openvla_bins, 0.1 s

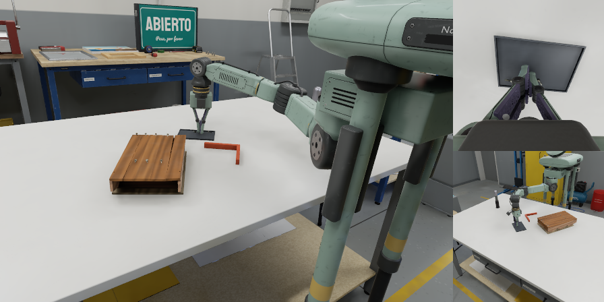R -106 -91 1278, -5 91 41, -99 -1 -10, 0. Base. Camera 460, 5 -91 -40

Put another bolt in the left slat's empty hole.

128 129 126 128 128 128 0 128 128 128
